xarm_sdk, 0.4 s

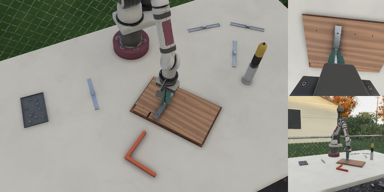R 365 -4 40, 0 0 -100, 82 58 0, 7. Camera 942 -367 1071, -51 23 -83, 42 91 0
arm.set_servo_cartesian([365.5, -4.4, 40.0, -179.8, -0.1, 125.1])
arm.set_gripper_position(72)

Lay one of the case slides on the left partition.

arm.set_servo_cartesian([364.9, -3.0, 35.2, -179.8, -0.1, 125.1])
arm.set_gripper_position(0)
